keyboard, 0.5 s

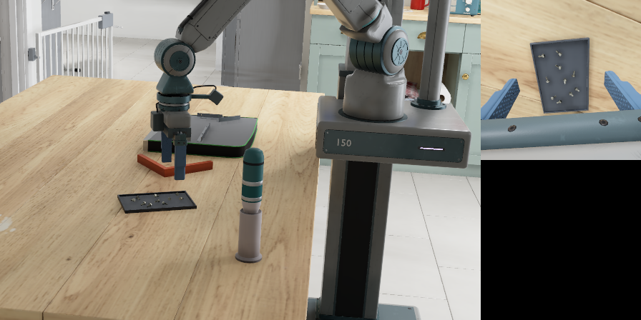R -117 500 1578, 0 100 0, 30 0 -95, 110. Base. Camera 581, 1 29 96, 100 -4 0

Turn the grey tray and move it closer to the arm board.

> a9 f15 s3
